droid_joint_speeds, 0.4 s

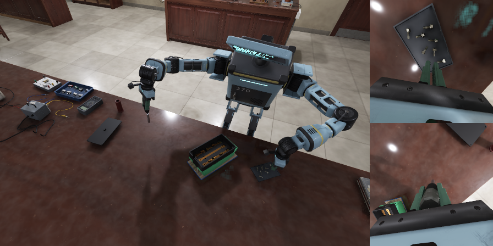R joints 129 58 -78 66 -102 102 -139, 590 -534 297, 17 -12 -98, -58 -82 0, 29. L joints 121 44 -111 98 -91 70 -34, 521 249 41, 0 0 -100, -100 -3 0, 7. Torso joints 382. Base. Camera 1265 -17 1009, -65 -26 -72, -39 92 1

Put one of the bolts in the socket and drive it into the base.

[0.00, 0.00, 0.00, 0.00, 0.00, 0.00, 0.00, 0.83, -0.03, -0.05, 0.00, -0.01, -0.02, -0.02, 0.18, 0.92, 0.000, 0.000, 0.000, 0.000]
